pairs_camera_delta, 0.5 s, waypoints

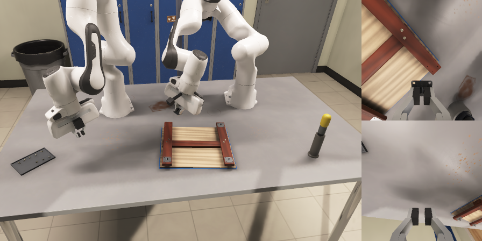R -418 53 1168, 19 84 51, 73 -47 49, 10. L -9 -48 1307, -32 81 49, -73 -54 42, 6. Camera 1576, 2 -84 -55

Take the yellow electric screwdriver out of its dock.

R: position x=-117 y=+34 z=+7 rotation rx=+2.8 ry=+10.3 rz=+14.9 grip=+1 | L: position x=-41 y=+2 z=+33 rotation rx=-5.8 ry=+39.5 rz=+9.1 grip=-6
